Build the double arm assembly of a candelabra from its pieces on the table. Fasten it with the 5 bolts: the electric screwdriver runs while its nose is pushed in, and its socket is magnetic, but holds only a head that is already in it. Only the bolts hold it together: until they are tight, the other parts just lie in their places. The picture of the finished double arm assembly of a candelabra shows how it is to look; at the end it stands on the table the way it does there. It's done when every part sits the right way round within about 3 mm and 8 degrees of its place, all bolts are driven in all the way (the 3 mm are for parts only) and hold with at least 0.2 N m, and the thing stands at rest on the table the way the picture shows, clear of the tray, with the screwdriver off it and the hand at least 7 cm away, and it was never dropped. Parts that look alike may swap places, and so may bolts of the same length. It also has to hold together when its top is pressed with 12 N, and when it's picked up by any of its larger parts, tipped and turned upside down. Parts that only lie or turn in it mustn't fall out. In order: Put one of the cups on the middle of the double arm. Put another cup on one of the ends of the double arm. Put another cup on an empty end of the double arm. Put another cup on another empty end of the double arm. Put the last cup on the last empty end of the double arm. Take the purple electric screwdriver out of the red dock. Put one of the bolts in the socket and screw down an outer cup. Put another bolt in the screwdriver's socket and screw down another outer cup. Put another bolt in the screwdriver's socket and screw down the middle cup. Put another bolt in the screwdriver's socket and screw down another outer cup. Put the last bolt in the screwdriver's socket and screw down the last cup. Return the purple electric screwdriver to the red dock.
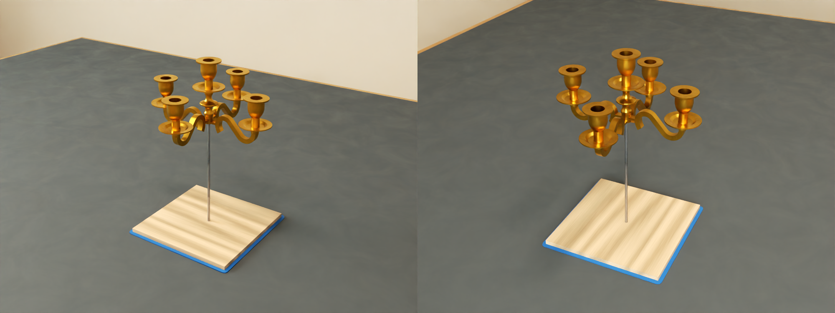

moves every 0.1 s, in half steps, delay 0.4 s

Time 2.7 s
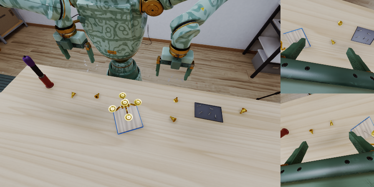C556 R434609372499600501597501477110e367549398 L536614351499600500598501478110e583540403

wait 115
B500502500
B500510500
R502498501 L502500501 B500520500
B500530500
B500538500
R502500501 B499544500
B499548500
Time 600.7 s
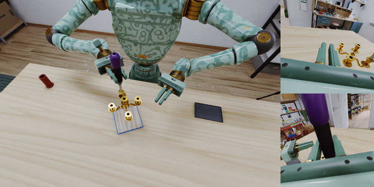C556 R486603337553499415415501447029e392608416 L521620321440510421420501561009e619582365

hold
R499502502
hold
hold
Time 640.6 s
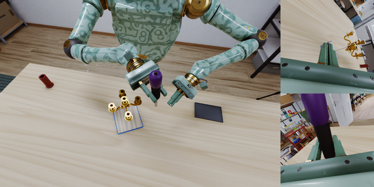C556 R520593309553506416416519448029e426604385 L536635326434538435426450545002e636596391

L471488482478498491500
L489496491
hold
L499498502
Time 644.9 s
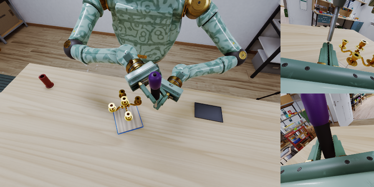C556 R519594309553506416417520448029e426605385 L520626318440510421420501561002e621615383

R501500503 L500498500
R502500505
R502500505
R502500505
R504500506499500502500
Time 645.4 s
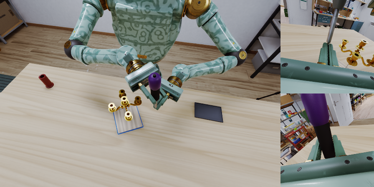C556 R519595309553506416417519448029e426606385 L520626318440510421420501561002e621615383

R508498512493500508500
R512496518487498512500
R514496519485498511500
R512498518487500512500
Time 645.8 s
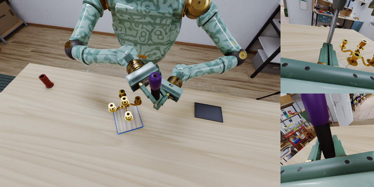C556 R520595309553505416416519449029e426606385 L520626318440510421420501561002e621614383

R509500515490500509500
R507504509493500506500
R502506505
R501508503
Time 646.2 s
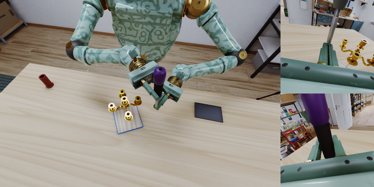C556 R522594312553501415416507447029e427607386 L520626318440510421420501561002e621614383

R499508502 L499494502497500501500
hold
R499504502
R499504502
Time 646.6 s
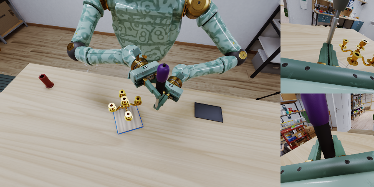C556 R523595314553499415415501447029e428608386 L520627318440511421420501561002e621614383

hold
hold
R499504502
hold
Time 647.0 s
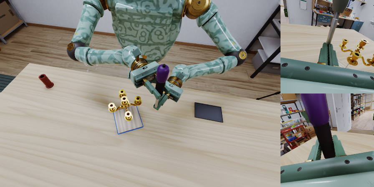C556 R523595314553499415415501447029e428608386 L520627318440510421421501561002e621615383

R500498500
R500494500
R499494502
R499496502
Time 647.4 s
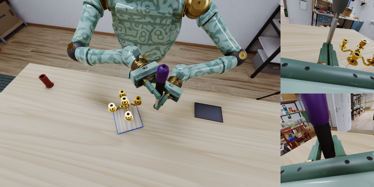C556 R523595314553499415415501447029e428609386 L520627318440510421421501561002e621615383

hold
R499498502
R499498502
R499498502500500500500
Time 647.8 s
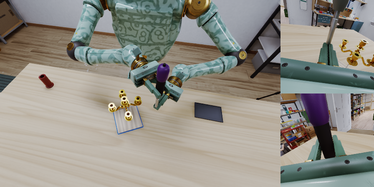C556 R523594314553499415415501447029e428608386 L520626318440510421420501561002e621615383

Re494480493
hold
hold
hold
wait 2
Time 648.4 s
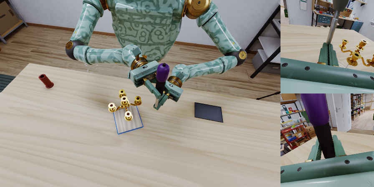C556 R523594314553499415415501447029e427606385 L520626318440509421420501561002e621615383

hold
hold
L500500500500500500526
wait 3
R499494502
R501482503
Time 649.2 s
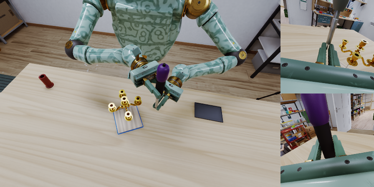C556 R523595314553499415415501447029e427605385 L520626318440510421421501561028e621615383

R499468502
R483450504
R461440506
R439448507 L500496504
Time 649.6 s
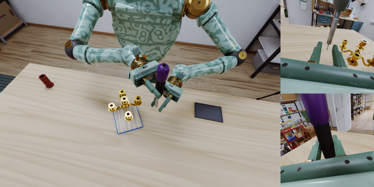C556 R523593314553499415415501447029e427605385 L520626318440510421420501561028e621615383

R423464508 L502492505
R413480508 L504486506
R406490509 L506478507500500500494
R404506508 L505476509
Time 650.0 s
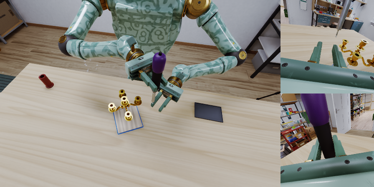C556 R516583315553499415415501447029e420597385 L520626318440510421421501561028e621614383

R405520506 L505478509500500500494
R408532508 L504482506
R415536513 L504488506500500500494
R433538510
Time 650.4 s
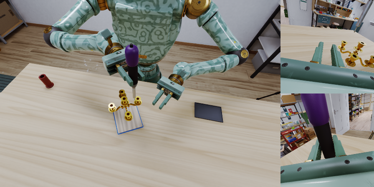C556 R496581316553499415415501447029e403593394 L521622319440510421421501561022e623612383

R455534505
R478526500
R494514500
R500504500
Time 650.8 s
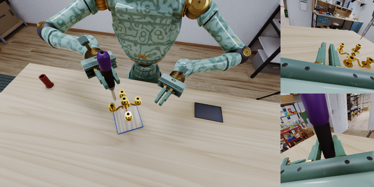C556 R480588318553499415415501447029e393595404 L521620320440510421421501561009e624611383

hold
hold
hold
hold
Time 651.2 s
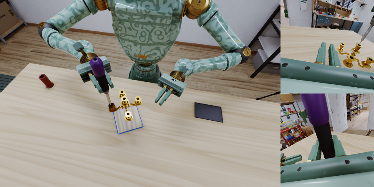C556 R476593318553499415415501447029e390598410 L521620320440510421421501561009e624611383

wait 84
R504500502
R504504502
R503510503
R501514503
R501514503
R502510501 L500498500
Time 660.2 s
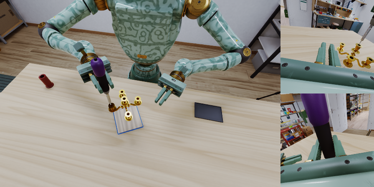C556 R476593318553499415415501447029e391598410 L521620320440510421421501561009e624611383

R502508501
R499508502
R499506502
R499504502
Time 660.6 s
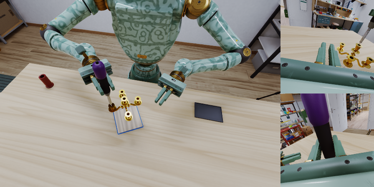C556 R476596318553499415415501447029e391600410 L521620320440510421421501561009e624611383

hold
R499500502
R499500502
R502502501
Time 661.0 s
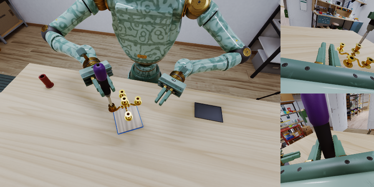C556 R476598318553499415415501447029e392602411 L521620320440510421421501561009e624611383

hold
R499500502
R499500502
hold
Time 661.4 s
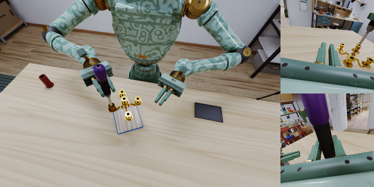C556 R476599318553499415415501447029e392603411 L521620320440510421421501561009e624611383

hold
hold
Re496488498
hold
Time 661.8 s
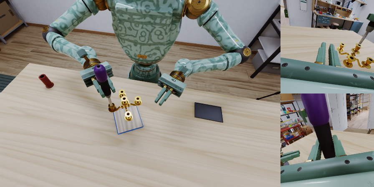C556 R476599318553499415415501447029e392603411 L521620320440510421421501561009e624611383

hold
hold
hold
hold
hold
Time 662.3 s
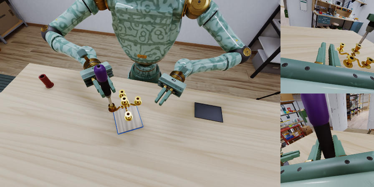C556 R476599318553499415415501447029e392602411 L521620320440510421421501561009e624611383

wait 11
R502498501
R504500502
R504502500
R504500502
R500500504
R498500506
R496500505
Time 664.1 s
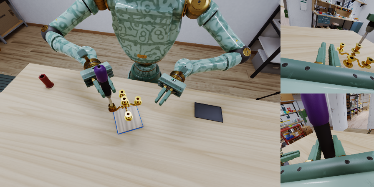C556 R477600318553499415415501447029e392602410 L521620320440510421421501561009e624611383

R494500504
R495500502
R495502502
R494500500
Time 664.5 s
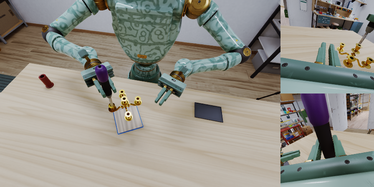C556 R477600319553499415415501447029e392603411 L521620320440510421421501561009e624611383

R496500498
R500498496
R503496497
R505496498
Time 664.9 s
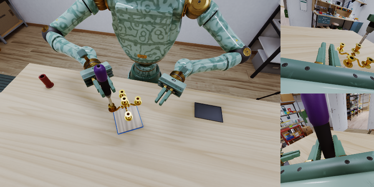C556 R476600319553498415415501447029e392603411 L521620320440510421421501561009e624611383

R506498500
R506500500
R506500502
R505500504
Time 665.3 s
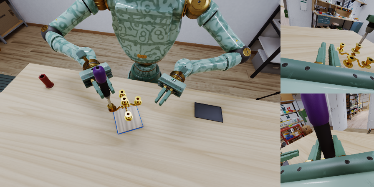C556 R476600318553500415415501447029e392602411 L521620320440510421421501561009e624611383

hold
R500498504
R498498504
hold
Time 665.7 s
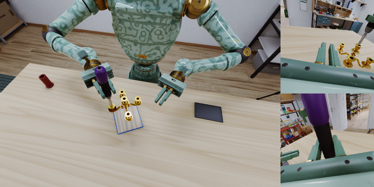C556 R477600318553500415415501447029e392602410 L521620320440510421421501561009e624611383

R499500502
hold
hold
hold
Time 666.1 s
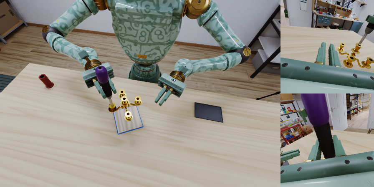C556 R477601318553499415415501447029e392603411 L521620320440510421421501561009e624611383

Re495488496
hold
hold
hold
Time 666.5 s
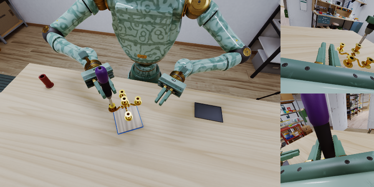C556 R477601318553499415415501447029e392603411 L521620320440510421421501561009e624611383

hold
hold
hold
hold
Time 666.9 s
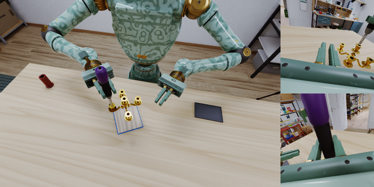C556 R477601318553499415415501447029e392602410 L521620320440510421421501561009e624611383

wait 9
R500498500
R500502500
hold
R501502503
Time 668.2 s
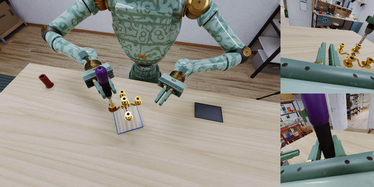C556 R477601318553499415415501447029e392602410 L521620320440510421421501561009e624611383

hold
R502502501
hold
R499500502
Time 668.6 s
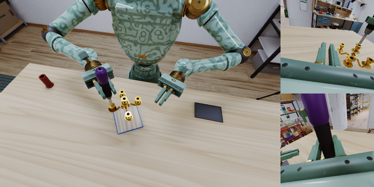C556 R477602318553499415415501447029e392602410 L521620320440510421421501561009e624611383

R499500502
hold
R502500501
hold
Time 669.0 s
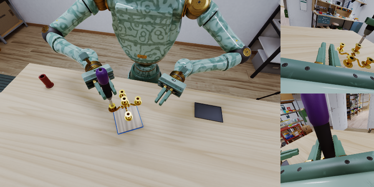C556 R477603318553500415415501447029e392603411 L521620320440510421421501561009e624611383

hold
hold
hold
hold
hold
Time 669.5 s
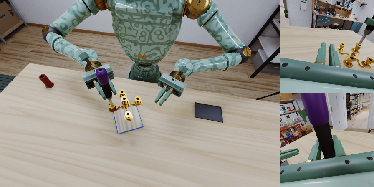C556 R477603318553499415415501447029e392603411 L521620320440510421421501561009e624611383

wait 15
R499500502
R497498501
R497498501
R496498500
R495498502
hold
hold
R499498502
